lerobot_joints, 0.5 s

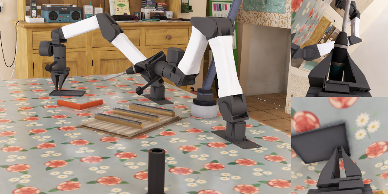R joints -40 47 62 70 91 78, 437 -560 15, -1 -1 -100, 88 -47 0, 12. L joints 79 20 135 -70 89 -62, 193 -197 161, 17 -98 10, 45 16 88, 34. Camera 938 1542 473, -40 -89 -22, -92 40 2
{"right_j1.pos": -39.7, "right_j2.pos": 47.1, "right_j3.pos": 62.3, "right_j4.pos": 70.4, "right_j5.pos": 90.8, "right_j6.pos": 78.4, "right_grip.pos": 15, "left_j1.pos": 78.9, "left_j2.pos": 19.5, "left_j3.pos": 135.1, "left_j4.pos": -70.1, "left_j5.pos": 88.9, "left_j6.pos": -61.7, "left_grip.pos": 46}

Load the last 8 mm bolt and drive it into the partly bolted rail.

{"right_j1.pos": -39.7, "right_j2.pos": 46.8, "right_j3.pos": 61.9, "right_j4.pos": 70.7, "right_j5.pos": 90.8, "right_j6.pos": 78.4, "right_grip.pos": 15, "left_j1.pos": 78.9, "left_j2.pos": 19.5, "left_j3.pos": 135.1, "left_j4.pos": -70.1, "left_j5.pos": 88.9, "left_j6.pos": -61.7, "left_grip.pos": 32}
